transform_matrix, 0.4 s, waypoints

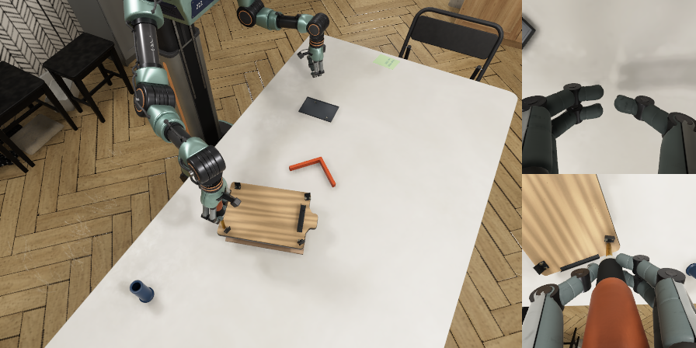R 521 -587 200, -1 -2 -100, 4 -100 2, 18, tips 0 -19 145, 12 16 146, -12 18 146. L 423 254 45, 0 1 -100, -76 66 0, 11, tips 0 14 130, 12 -14 131, -12 -14 131. Base. Camera 905 -900 1088, -32 45 -83, 86 52 -5
right matrix: 0.999 0.039 -0.011 0.521 0.039 -0.999 -0.018 -0.587 -0.012 0.017 -1.000 0.200; gripper: 0.018; thumb: 0.000 -0.019 0.145; index: 0.012 0.016 0.146; middle: -0.012 0.018 0.146
left matrix: -0.656 -0.755 -0.002 0.423 -0.755 0.656 0.006 0.254 -0.003 0.005 -1.000 0.045; gripper: 0.011; thumb: 0.000 0.014 0.130; index: 0.012 -0.014 0.131; middle: -0.012 -0.014 0.131
base: 0.000 0.000 0.000

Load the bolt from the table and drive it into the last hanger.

right matrix: 0.871 0.491 -0.003 0.521 0.491 -0.871 -0.023 -0.587 -0.014 0.019 -1.000 0.201; gripper: 0.004; thumb: 0.000 0.013 0.128; index: 0.012 -0.008 0.135; middle: -0.012 -0.010 0.132
left matrix: -0.656 -0.755 -0.003 0.423 -0.755 0.656 0.007 0.253 -0.003 0.006 -1.000 0.045; middle: -0.012 -0.013 0.131
